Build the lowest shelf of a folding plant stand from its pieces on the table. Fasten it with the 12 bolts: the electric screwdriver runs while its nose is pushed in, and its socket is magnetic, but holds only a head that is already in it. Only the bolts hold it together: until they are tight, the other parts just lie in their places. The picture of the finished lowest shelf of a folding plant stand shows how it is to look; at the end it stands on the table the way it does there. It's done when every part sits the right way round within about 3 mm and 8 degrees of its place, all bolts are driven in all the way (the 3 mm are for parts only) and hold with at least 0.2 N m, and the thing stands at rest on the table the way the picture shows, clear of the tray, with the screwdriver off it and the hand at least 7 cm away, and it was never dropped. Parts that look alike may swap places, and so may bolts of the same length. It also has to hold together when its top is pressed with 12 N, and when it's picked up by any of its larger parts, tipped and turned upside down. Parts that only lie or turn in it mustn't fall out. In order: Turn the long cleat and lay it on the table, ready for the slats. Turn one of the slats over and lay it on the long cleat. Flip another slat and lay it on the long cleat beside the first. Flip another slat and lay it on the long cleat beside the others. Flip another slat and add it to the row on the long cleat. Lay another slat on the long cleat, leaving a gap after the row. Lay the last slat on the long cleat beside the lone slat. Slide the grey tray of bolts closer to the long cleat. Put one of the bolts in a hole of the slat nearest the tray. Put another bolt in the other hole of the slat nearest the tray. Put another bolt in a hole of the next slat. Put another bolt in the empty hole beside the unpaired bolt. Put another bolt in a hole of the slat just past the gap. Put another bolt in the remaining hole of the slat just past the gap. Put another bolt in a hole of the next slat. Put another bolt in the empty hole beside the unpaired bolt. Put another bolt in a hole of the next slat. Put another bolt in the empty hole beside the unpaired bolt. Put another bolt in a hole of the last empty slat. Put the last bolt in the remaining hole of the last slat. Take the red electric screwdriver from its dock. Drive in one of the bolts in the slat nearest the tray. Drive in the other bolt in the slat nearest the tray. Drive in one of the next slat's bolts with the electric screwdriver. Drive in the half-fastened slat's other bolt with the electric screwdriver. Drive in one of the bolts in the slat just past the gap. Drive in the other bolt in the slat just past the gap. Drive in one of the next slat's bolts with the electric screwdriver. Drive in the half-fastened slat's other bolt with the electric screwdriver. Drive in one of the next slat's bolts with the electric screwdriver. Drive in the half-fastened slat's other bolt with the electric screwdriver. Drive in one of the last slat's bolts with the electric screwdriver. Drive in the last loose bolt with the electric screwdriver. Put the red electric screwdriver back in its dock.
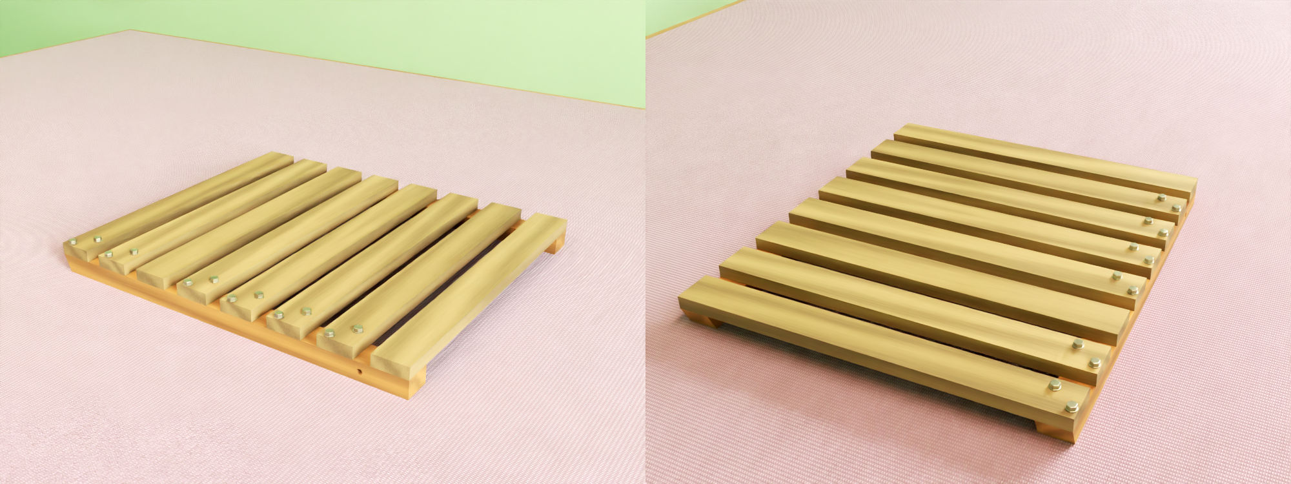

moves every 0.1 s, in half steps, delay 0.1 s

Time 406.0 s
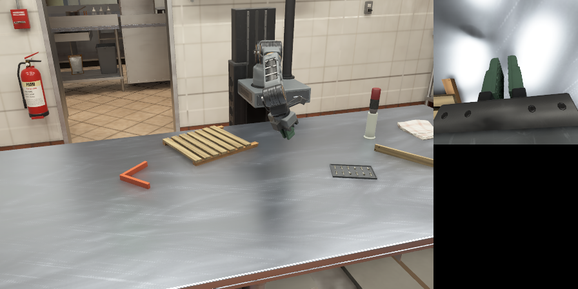C523 R572636587537589527559500419011e558568655

R609502464504542489500
R610502469503540488496
R613502474503540488500
R615500475501540489494
R615500480500540487500
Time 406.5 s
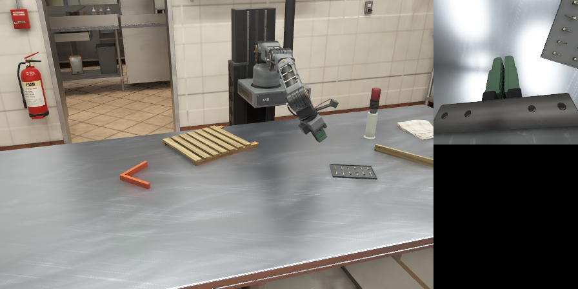C523 R602637579554583514525500403000e568576654

R611498483499540488500
R607498488499538488500
R611500493499538488500
R610504499499538488500
R610506499497538490500
